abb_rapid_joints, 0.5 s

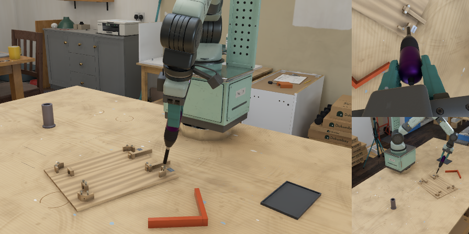R joints -40 44 -21 95 9 63 83, 410 145 201, -27 -23 -94, -87 -37 34, 34. Camera 1094 614 485, -78 -53 -33, -57 82 2
MoveAbsJ [-39.9,44.2,-20.5,95.2,9.0,62.5,82.7], vmax, fine, tool0;
g_MoveTo 34.5;

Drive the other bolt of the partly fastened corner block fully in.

MoveAbsJ [-33.2,30.8,-18.4,112.0,14.4,46.6,72.2], vmax, fine, tool0;
g_MoveTo 0.0;
